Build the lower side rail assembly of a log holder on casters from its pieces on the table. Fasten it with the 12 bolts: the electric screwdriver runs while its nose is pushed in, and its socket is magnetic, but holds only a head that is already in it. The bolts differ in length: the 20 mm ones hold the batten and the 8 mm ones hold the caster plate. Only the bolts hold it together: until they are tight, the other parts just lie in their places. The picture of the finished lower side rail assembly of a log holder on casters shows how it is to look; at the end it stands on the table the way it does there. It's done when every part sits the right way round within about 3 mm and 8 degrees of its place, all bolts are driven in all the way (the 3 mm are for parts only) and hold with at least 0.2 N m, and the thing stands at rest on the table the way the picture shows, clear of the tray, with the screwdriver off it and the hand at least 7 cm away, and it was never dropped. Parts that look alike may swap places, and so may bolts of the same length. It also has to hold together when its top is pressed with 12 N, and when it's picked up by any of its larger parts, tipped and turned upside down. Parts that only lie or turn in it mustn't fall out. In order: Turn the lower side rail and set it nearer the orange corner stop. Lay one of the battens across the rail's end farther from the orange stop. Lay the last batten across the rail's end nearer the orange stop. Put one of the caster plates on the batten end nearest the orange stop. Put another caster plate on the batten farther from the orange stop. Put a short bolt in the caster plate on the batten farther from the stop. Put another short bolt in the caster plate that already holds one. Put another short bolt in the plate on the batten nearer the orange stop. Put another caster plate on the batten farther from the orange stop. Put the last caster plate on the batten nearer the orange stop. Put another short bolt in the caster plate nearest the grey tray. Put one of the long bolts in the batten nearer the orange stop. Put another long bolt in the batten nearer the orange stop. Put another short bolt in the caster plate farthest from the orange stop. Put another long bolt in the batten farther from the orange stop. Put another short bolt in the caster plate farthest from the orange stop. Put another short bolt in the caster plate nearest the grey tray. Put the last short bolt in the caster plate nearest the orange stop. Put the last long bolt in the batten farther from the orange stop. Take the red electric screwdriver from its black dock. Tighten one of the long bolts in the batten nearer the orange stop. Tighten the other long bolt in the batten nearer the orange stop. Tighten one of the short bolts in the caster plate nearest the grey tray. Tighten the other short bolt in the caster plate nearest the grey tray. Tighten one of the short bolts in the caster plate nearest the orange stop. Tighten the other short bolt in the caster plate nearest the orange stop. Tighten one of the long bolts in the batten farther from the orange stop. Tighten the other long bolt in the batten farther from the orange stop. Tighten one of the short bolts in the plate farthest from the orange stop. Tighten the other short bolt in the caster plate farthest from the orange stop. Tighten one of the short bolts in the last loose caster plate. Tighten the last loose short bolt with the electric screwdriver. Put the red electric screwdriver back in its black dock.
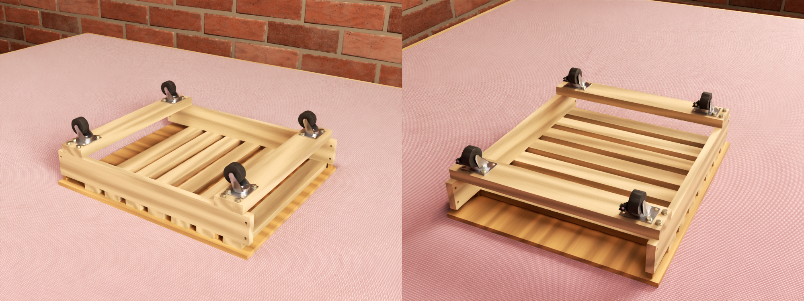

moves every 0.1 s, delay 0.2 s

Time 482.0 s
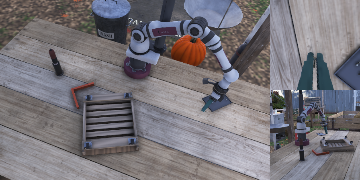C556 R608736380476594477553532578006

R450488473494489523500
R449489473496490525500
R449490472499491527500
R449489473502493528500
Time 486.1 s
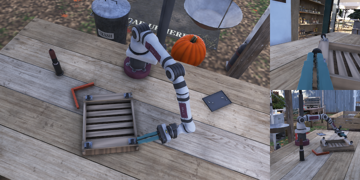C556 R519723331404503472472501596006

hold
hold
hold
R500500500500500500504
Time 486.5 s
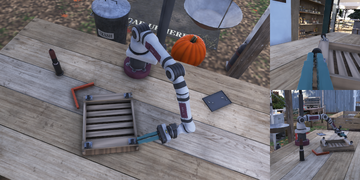C556 R519723331404503472472501596006

R500502500
R500504500
R500505500
R500505500
R500504500
R500502500500500500514
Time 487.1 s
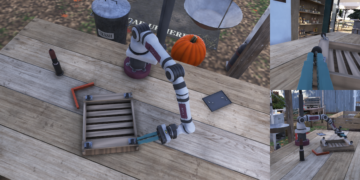C556 R519724331404503472472501596006

R500501500500500500504
hold
hold
hold
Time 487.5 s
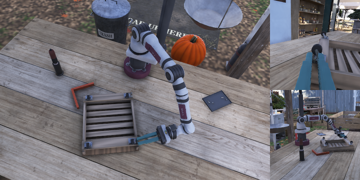C556 R519726331404503472472501596018

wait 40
R501499501
R503498501
R506496502
R509493503499501499500
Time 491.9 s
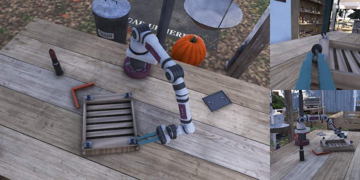C556 R519725331404503472472501596010

R514492507496502497500
R518492511492504495500
R522494515488507492500
R525496519484510489500
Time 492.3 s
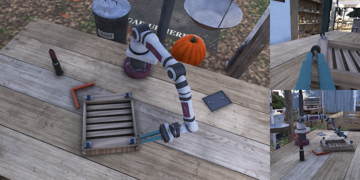C556 R523723333404505473473504596010

R528502523480512486500
R530507525477514484500
R532507526475516484500
R532506526475517484500
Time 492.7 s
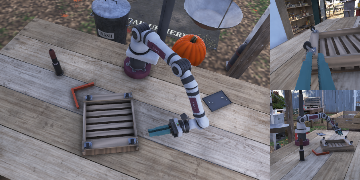C556 R534722341403516483488529595010

R532506526476518484500
R533506525477519485500
R535507525477520486500
R536507525477521487500
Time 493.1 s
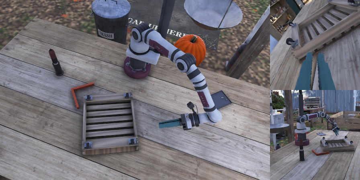C556 R548725353407536497521560577010

R537507524478522487500
R537507524478523487500
R539506524479524488500
R541506524480525489504
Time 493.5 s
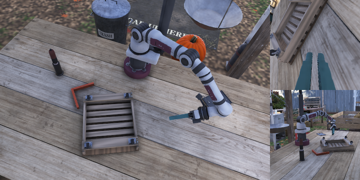C556 R563728364417556508553573543010

R542505523480526489500
R543505522480526490500
R542504521481527490497
R542503521482527490500
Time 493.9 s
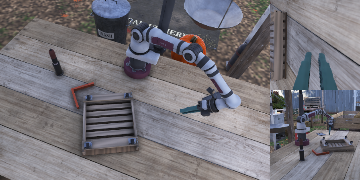C556 R580730375432572515573569497014

R543504521483528491507
R544504520483528491500
R544505519483528491500
R545505518483529491500
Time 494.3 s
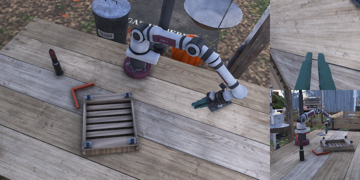C556 R598732385450585517570551451011

R545504518484529490500
R545503517484529490500
R545503517485529490500
R545503517485528489500
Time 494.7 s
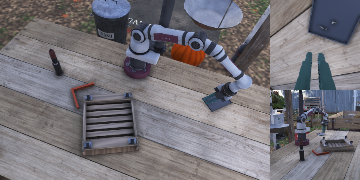C556 R617733394468594512546527416011

R544503517485527488500
R542503516487526488500
R536502512489523489500
R529501509491518491500
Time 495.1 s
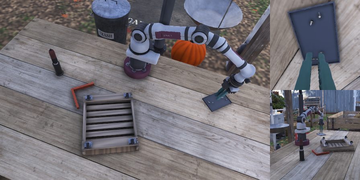C556 R636735402485599501509502400011

R520500506494512493500
R511500504497507495500
R505500502
R502500500499501499500
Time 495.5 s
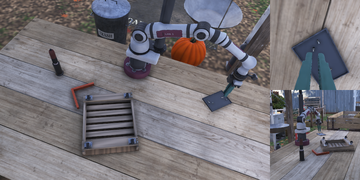C556 R648735407497599490481490402011

hold
hold
hold
hold
